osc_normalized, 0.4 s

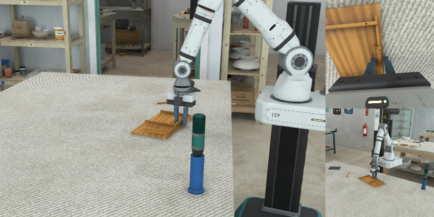R 213 -417 780, 0 0 -100, 5 100 0, 26. Base. Camera 1741 105 1335, -89 -35 -30, -37 93 1

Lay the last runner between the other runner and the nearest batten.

[0.000, -0.002, -0.002, 0.000, 0.000, 0.000, 0.81, 0.000, 0.000, 0.000]
